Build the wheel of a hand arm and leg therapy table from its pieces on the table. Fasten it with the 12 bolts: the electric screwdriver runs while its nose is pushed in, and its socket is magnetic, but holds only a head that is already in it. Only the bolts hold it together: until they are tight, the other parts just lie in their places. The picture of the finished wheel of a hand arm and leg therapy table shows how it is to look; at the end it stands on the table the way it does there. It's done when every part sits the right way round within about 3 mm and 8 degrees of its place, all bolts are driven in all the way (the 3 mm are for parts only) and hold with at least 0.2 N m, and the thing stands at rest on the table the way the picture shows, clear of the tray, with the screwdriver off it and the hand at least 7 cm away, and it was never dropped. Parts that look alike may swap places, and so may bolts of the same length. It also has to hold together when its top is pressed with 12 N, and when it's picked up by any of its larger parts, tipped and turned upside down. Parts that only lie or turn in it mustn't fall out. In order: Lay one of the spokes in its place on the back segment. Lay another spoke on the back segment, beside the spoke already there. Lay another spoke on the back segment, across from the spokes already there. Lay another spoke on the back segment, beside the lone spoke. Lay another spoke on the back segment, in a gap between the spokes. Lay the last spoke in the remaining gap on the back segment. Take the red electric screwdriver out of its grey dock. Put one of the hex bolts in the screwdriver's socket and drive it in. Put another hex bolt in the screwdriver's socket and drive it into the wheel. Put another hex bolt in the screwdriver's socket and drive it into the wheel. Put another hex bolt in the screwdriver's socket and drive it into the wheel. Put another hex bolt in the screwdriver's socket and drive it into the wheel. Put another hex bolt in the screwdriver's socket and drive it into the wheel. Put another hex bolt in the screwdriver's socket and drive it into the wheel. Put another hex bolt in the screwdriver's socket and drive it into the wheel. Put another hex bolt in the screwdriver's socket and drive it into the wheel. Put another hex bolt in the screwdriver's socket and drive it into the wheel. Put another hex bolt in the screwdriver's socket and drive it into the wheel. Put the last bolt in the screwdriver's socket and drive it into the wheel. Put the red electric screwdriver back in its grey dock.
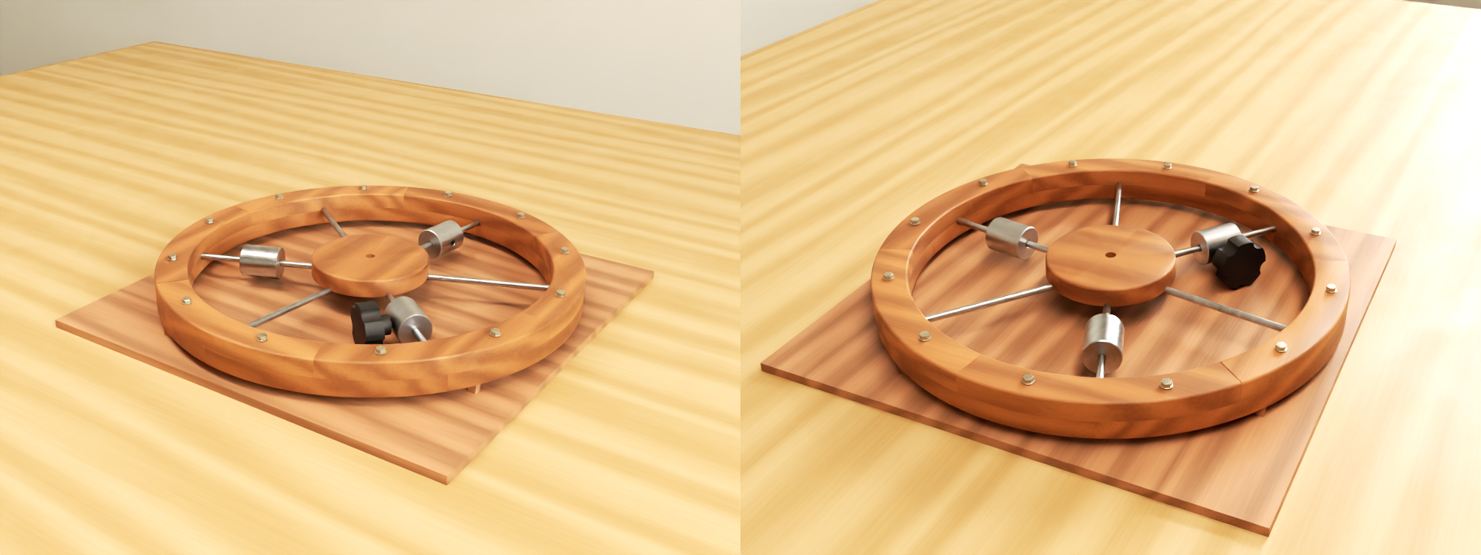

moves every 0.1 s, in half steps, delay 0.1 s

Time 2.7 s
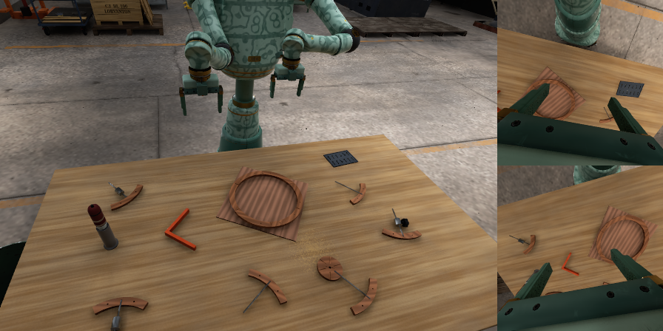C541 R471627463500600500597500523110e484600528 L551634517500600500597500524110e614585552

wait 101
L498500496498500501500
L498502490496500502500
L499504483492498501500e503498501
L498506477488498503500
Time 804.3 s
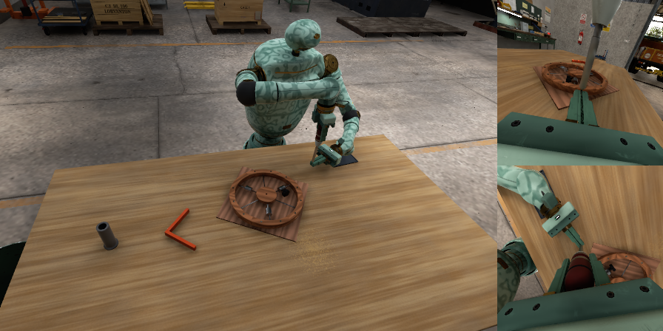C541 R589662484511599502515501401035e511614480 L588699483417509445445500583002e660693581

R498490501498508501500
R498488501499522503500
R499490503501540502500
R499492503501558502500
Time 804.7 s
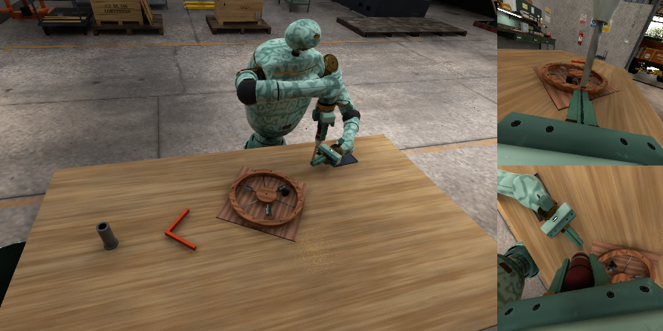C541 R589660483510600500498501400035e511613480 L588698483417508445445500583002e660693581

R498494501501568502500
R498494501499570503500
R498496501498570501500
R498494501498572501500
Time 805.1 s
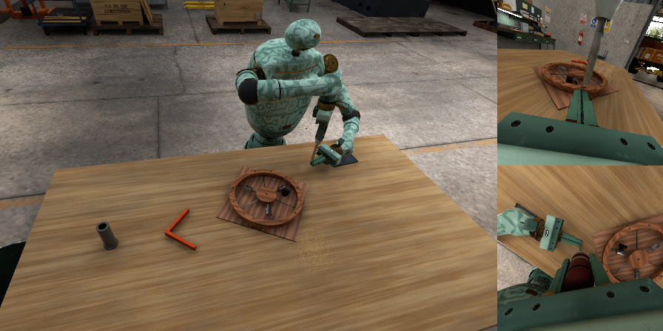C541 R589660483507600496448500414035e513613480 L588699483417508445445500583002e660693581

R496494502499572498500
R496496502497572499500
R496496502497566499500
R499496503499548498500
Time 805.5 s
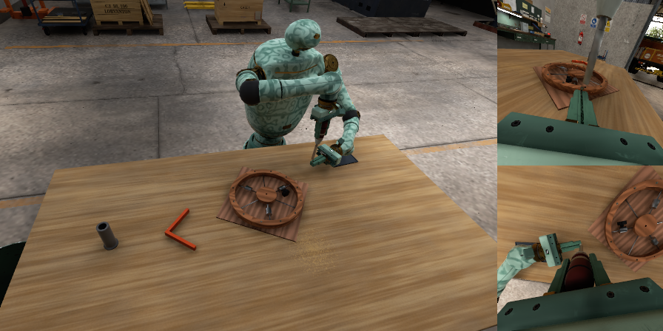C541 R588659483504600491412500452035e514613480 L588699483417508445445500583002e660693581

R501496502499530498500
R498498501500514500500
hold
hold
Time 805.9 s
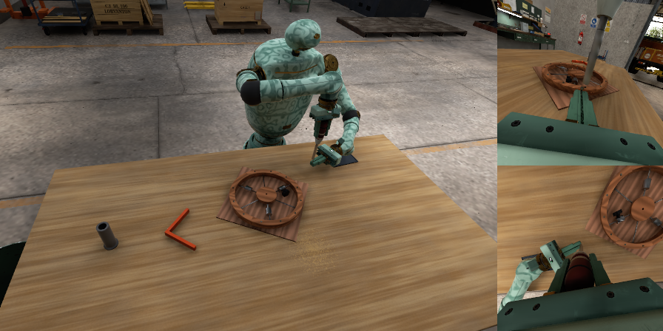C541 R588659483504599490406500465035e514613480 L588699483417508445445500583002e660693581

R501496502
hold
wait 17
R500498500
R501502497
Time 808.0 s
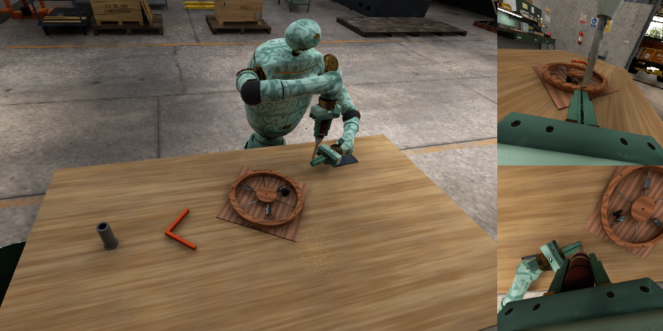C541 R588659483504599490406500465035e515613480 L588699483417508445445500583002e660693581

R501506497
R499508498
R498506501
R499502503
